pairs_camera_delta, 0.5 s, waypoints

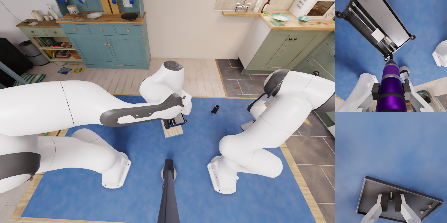R 725 140 965, 0 55 83, -72 58 -38, 12. L 20 -7 651, 0 56 83, 89 38 -25, 37. Camera 901, 0 -55 -83

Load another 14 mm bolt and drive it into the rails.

R: position x=+0 y=+1 z=+3 | L: position x=+0 y=-1 z=-1 grip=-37
